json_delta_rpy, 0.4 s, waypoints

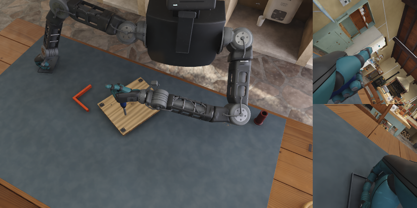R -42 -852 -2, -1 -3 -100, -29 -96 3, 0, tips 18 39 105, 20 52 107, 7 43 67, -10 41 60. L 272 -290 343, -66 -75 5, -75 66 -4, 0, tips 65 -96 79, 22 -33 67, 5 -34 70, -11 -31 67. Base. Camera 896 -21 1172, -54 -6 -84, -12 99 0

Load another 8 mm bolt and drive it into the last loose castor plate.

{"right": {"position": {"x": -0.4, "y": 0.3, "z": 12.2}, "thumb": {"thumb_x": 0.2, "thumb_y": 1.2, "thumb_z": -0.5}, "index": {"index_x": 0.1, "index_y": -1.0, "index_z": -0.4}, "middle": {"middle_x": 0.0, "middle_y": 0.0, "middle_z": -0.1}, "ring": {"ring_x": 0.0, "ring_y": -0.3, "ring_z": 0.7}}, "left": {"position": {"x": 0.3, "y": 0.2, "z": 0.3}, "rotation": {"roll": 0.3, "pitch": -0.2, "yaw": 0.0}, "thumb": {"thumb_x": -0.1, "thumb_y": -0.1, "thumb_z": 0.0}, "index": {"index_x": 0.0, "index_y": -2.2, "index_z": -4.5}, "middle": {"middle_x": 0.1, "middle_y": -3.7, "middle_z": -4.9}, "ring": {"ring_x": -0.2, "ring_y": -2.0, "ring_z": -3.9}}, "base": {"forward": -0.3, "left": 0.1, "turn_left": 0.0}}
